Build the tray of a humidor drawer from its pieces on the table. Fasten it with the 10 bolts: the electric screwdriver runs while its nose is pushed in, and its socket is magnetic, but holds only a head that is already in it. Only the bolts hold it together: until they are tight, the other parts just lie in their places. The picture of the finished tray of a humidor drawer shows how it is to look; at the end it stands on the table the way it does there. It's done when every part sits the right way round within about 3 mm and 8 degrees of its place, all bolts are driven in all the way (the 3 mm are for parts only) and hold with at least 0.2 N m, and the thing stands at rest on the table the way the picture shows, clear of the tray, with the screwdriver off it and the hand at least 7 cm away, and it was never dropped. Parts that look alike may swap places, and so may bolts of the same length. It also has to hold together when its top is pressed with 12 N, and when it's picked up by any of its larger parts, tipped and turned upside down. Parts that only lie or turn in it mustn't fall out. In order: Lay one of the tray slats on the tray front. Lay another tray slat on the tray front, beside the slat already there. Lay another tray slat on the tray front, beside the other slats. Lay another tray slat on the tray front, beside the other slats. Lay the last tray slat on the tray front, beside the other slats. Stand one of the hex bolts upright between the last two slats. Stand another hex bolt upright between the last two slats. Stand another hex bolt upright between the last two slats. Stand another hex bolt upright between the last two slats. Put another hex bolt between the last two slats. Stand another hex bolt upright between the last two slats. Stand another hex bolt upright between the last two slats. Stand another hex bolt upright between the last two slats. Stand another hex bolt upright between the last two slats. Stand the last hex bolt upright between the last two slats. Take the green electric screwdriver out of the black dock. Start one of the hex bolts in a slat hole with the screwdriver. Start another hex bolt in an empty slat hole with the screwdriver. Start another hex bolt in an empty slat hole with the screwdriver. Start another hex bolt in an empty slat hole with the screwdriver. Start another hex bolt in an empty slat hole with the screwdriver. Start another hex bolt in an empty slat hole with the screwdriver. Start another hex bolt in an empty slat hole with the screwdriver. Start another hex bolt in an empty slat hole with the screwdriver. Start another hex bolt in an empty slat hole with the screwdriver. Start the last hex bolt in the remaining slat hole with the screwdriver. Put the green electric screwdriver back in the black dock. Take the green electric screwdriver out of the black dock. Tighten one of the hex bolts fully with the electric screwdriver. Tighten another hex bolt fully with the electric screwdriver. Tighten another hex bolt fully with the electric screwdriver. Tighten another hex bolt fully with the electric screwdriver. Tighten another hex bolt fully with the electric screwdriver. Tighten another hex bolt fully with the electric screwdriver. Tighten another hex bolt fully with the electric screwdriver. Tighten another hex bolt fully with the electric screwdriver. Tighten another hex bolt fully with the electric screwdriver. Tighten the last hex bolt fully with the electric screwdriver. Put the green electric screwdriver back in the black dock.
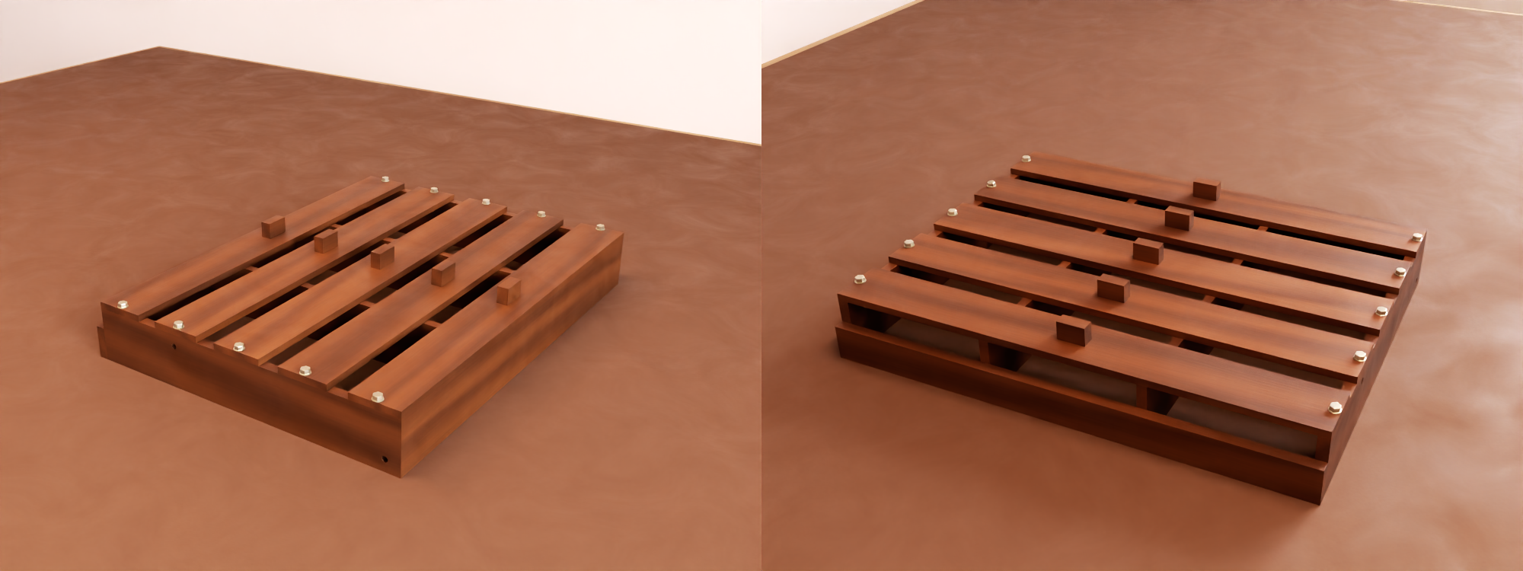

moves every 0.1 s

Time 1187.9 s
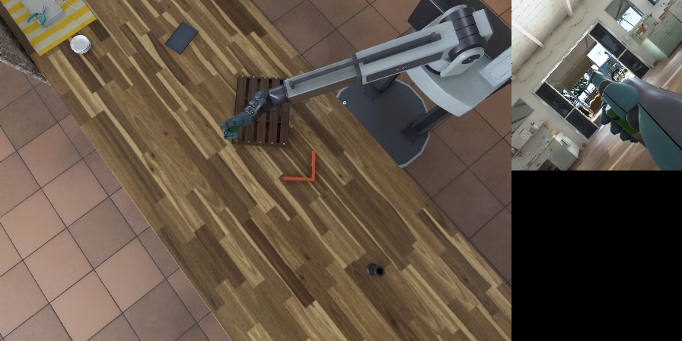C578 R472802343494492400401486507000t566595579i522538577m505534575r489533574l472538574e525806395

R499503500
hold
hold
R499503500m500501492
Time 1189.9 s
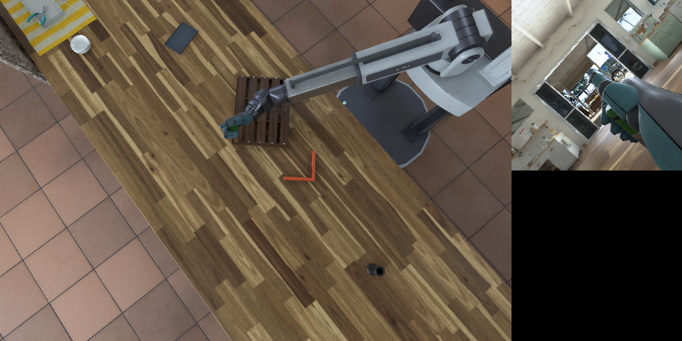C578 R473801344494492401401486507000t566595579i521537577m505534574r489533574l472538574e525805396

R503499499501500502500
R506500497502500504500
R511501494504500507500
R515503491506500509500
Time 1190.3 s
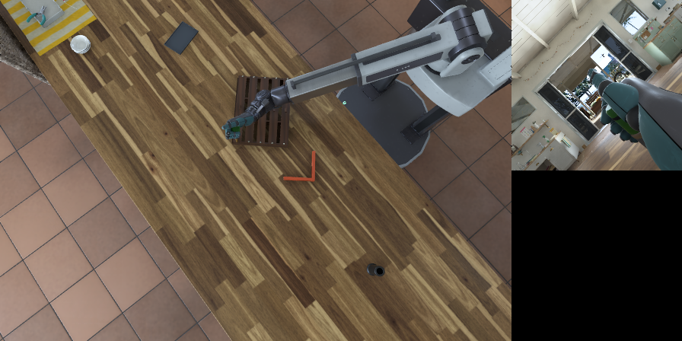C578 R475801342495494400402479506000t566595579i521537577m505534574r489533574l472538574e527806395

R518504488508500511500
R519506488508500512500
R519507488508500512500
R518509488509500512500
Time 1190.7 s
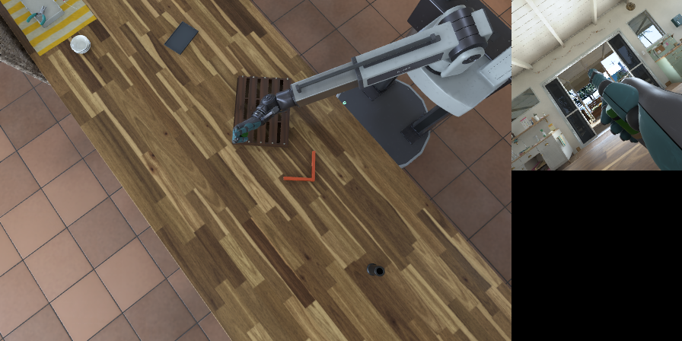C578 R483804338495504400408462503000t566595579i521537577m505534574r489533574l472538574e533808392

R515509489508500511500
R512507492506500509500
R508503495504500506500
R505499497
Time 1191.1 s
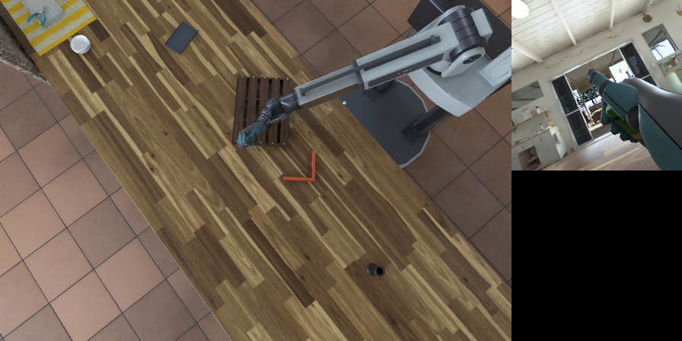C578 R488807334493512401414450500000t566595579i521537577m505534574r489533574l472538574e537810390

R503494498
R502489500500499499500
R500487503499499497500
R497487506497500494500
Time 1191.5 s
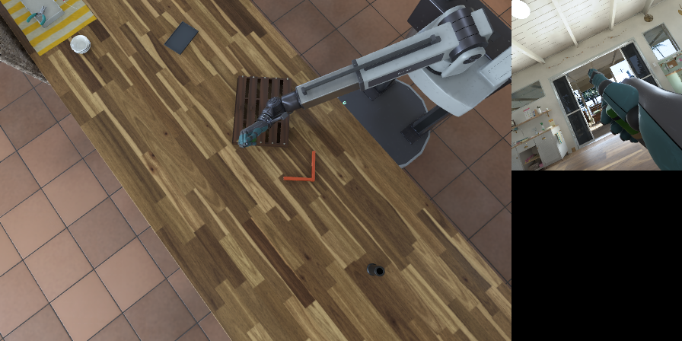C578 R489804334494511401413451500000t566595579i521537577m505534574r489533574l472538574e537806390

R495487509494500490500
R495488511492500487500
R494488513492500486500
R493489513492500486500
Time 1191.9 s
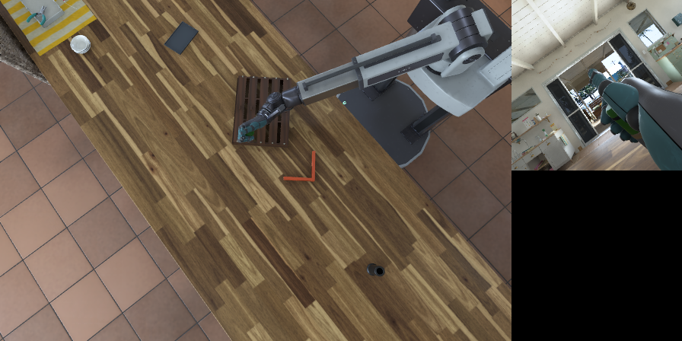C578 R487798339495501400406467504000t566595579i521537577m505534574r489533574l472538574e538803393

R494492512492501487500
R496496510493501488500
R497501507496500492500
R499506503499500496500
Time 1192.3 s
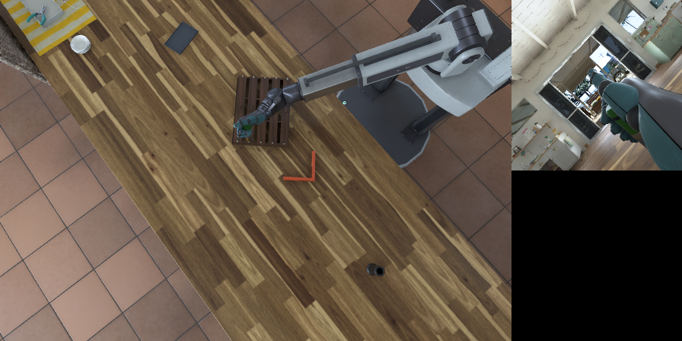C578 R485796343494491401402484507000t566595579i521537577m505534574r489533574l472538574e538801395

R500508500500500499500
hold
hold
hold
hold
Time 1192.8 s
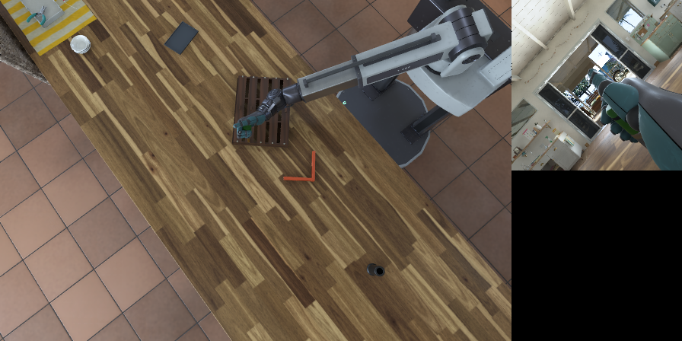C578 R485798343494491401401485507000t566595579i521537577m505534574r489533574l472538574e538803395

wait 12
R500501500
R501502500
R501503500
R500503500
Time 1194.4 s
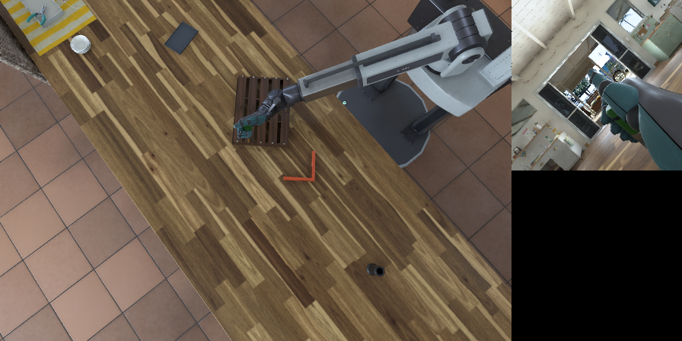C578 R486799343494491401401485507000t566595579i521537577m505534574r489533574l472538574e538804395

R499503499
R499504499
R499504499
R499503499
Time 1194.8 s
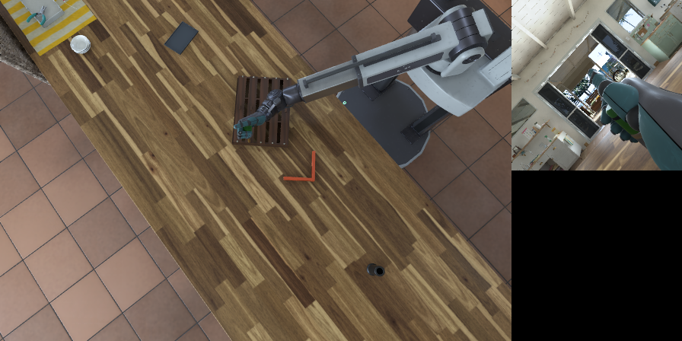C578 R486800343494491401401485507000t566595579i521537577m505534574r489533574l472538574e538804395

hold
R498503499
R498503499
hold
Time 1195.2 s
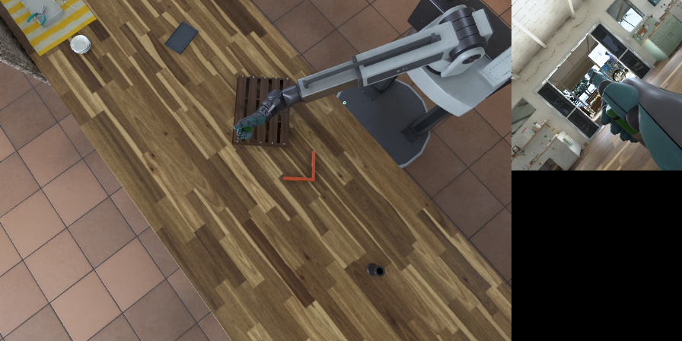C578 R485800343494492401401485507000t566595579i521537577m505534574r489533574l472538574e538804395

hold
R499503500
hold
hold
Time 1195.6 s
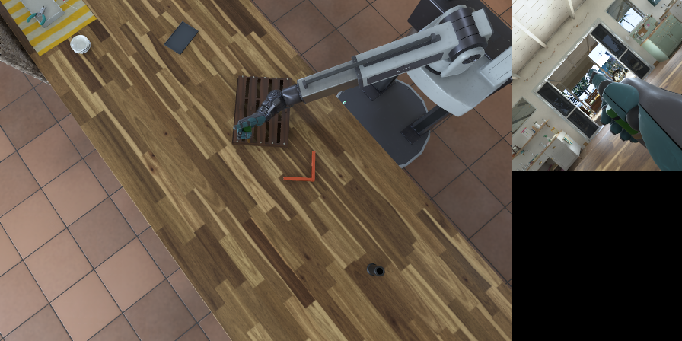C578 R485800343494492401401485507000t566595579i521537577m505534574r489533574l472538574e538804395

R500503499
hold
R499503500
hold
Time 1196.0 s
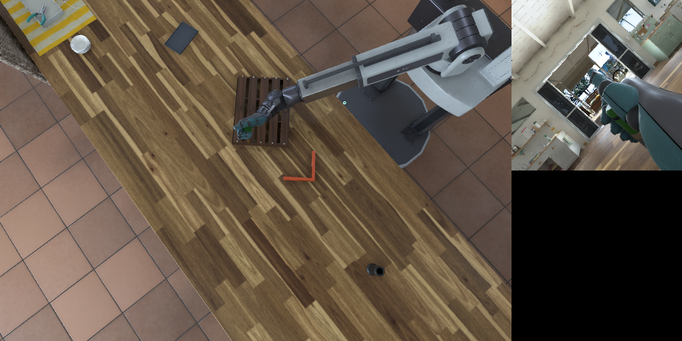C578 R485801343494492400401485507000t566595579i521537577m505534574r489533574l472538574e538804395

hold
R499503500
hold
hold
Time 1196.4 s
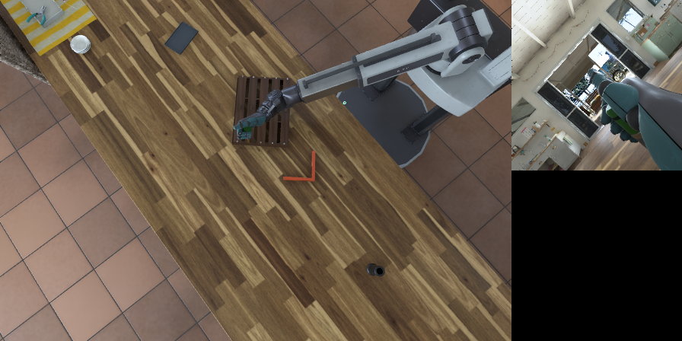C578 R485801343494492400401485507000t566595579i521537577m505534574r489533574l472538574e538805395

R499503499
R499504499
hold
hold
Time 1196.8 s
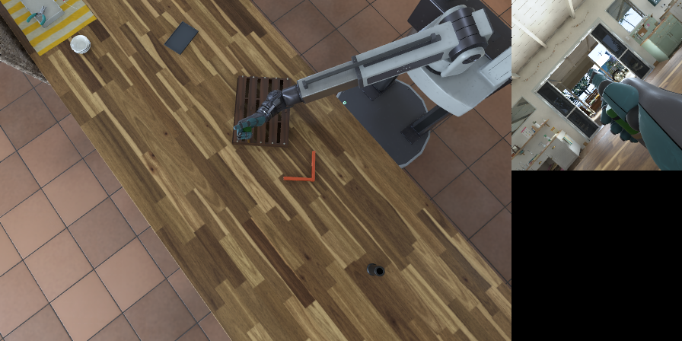C578 R485801342494492400401485507000t566595579i521537577m505534574r489533574l472538574e538805395

hold
hold
R499503500
hold
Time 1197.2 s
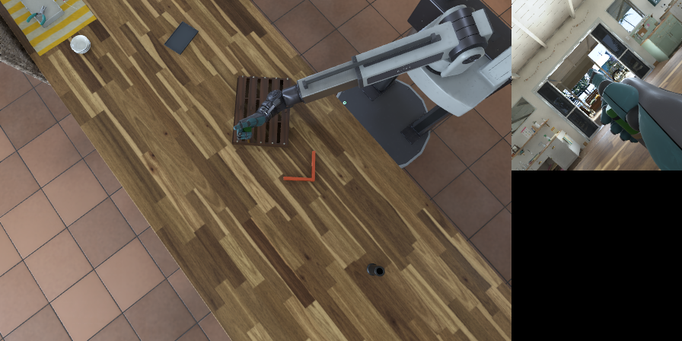C578 R485801342494492400401485507000t566595579i521537577m505534574r489533574l472538574e538805395

hold
R499504500
hold
R499503500
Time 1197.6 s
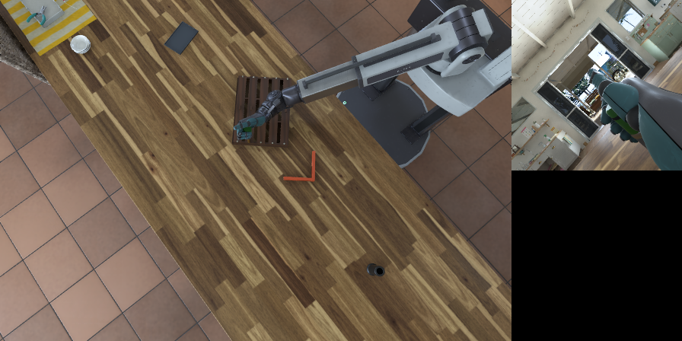C578 R485801343494492400401485507000t566595579i521537577m505534574r489533574l472538574e538805395

hold
hold
R499504500
hold
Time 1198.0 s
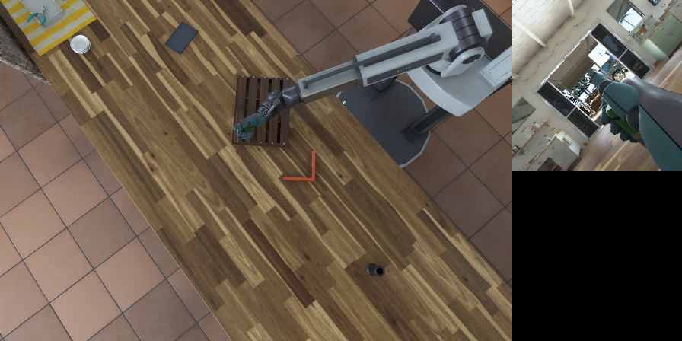C578 R485802343494492400401485507000t566595579i521537577m505534574r489533574l472538574e538805395

hold
hold
hold
hold
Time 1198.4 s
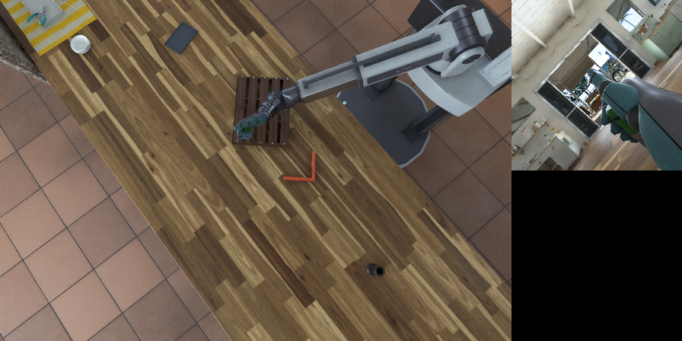C578 R485802343495492400401485506000t566595579i521537576m505533574r489533573l472538574e538805395

hold
hold
R499504499
hold
hold
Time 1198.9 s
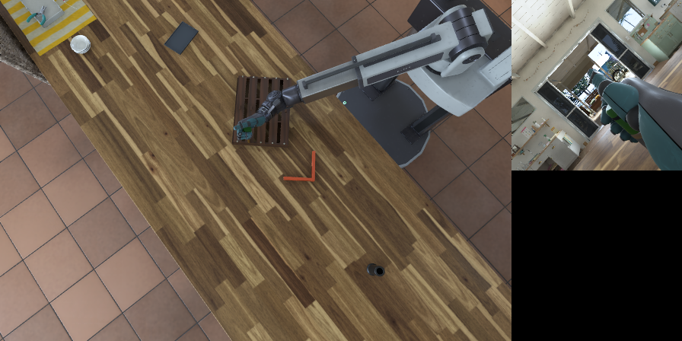C578 R485802342494492400401485507000t566595579i521537577m505533574r489533574l472538574e538805395

R499503500
hold
hold
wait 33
R500501501
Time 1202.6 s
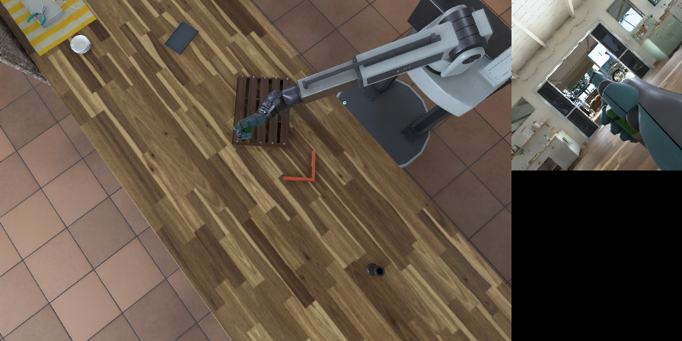C578 R485802343494492400401485507000t566595579i521537577m505533574r489533574l472538574e538805395

R500499501
R500499501
R501499500500500501500
R506500497502500503500
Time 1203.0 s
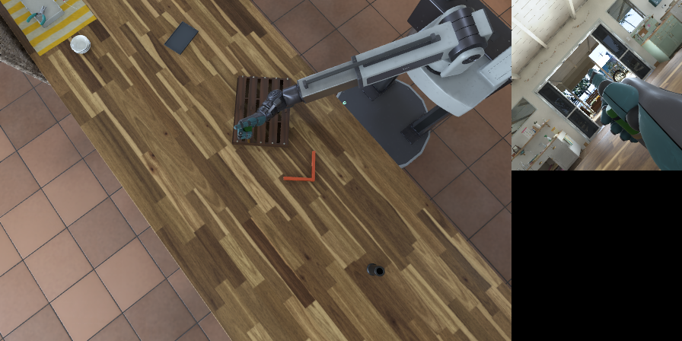C578 R486801343494492400402484507000t566595579i521537576m505533574r489533574l472538574e538805395

R511501494504500506500
R515502491506500509500
R517504489507500511500
R518505488508500511500
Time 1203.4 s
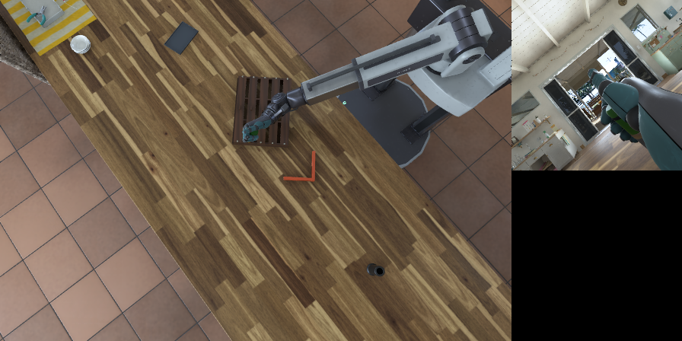C578 R493803339495500400405469505000t566595579i521537576m505533574r489533574l472538574e542806393

R518507489508500512500
R518508489508500512500
R517508489508500511500
R513507491507500509500
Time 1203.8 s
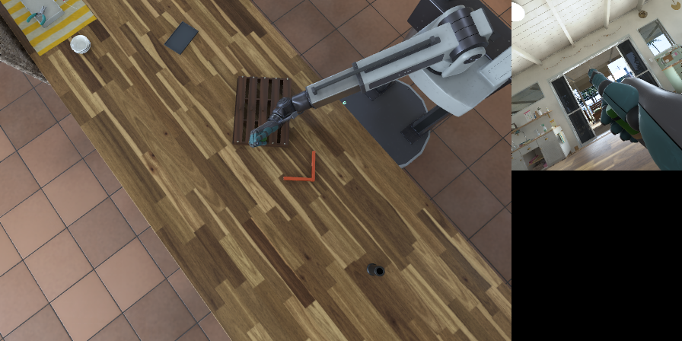C578 R500806334494510401412453501000t566595579i521537576m505533574r489533574l472538574e548808390

R510505494505500507500
R506501496503500504500
R503496498
R501491500
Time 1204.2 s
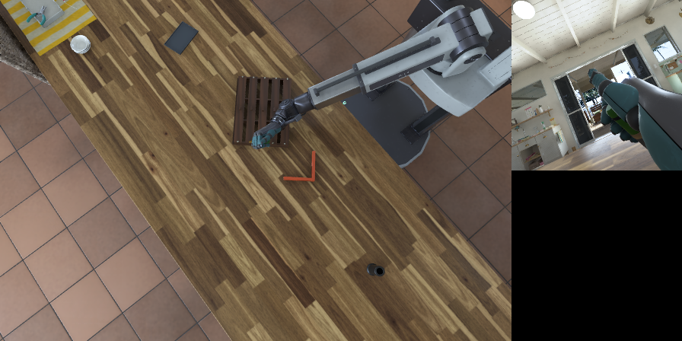C578 R502806333493512401414449499000t566595579i521537576m505533574r489533574l472538574e550809389

R500488502500500498500
R499488505497500494500
R497488508495500491500
R495489510493500488500
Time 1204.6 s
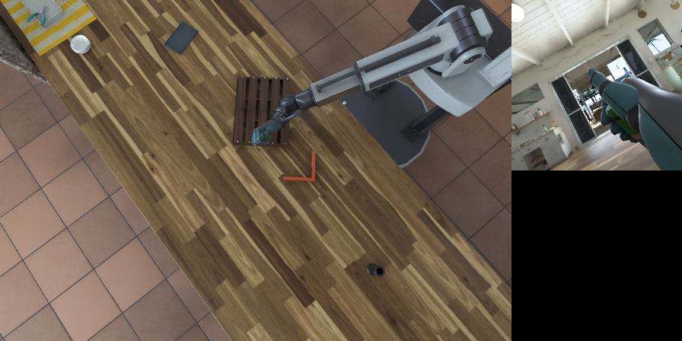C578 R502801335495507400409458502000t566595579i521537576m505533574r489533574l472538574e551804391

R494489512492500486500
R493489513492500486500
R493490512492500486500
R494494510493500488500
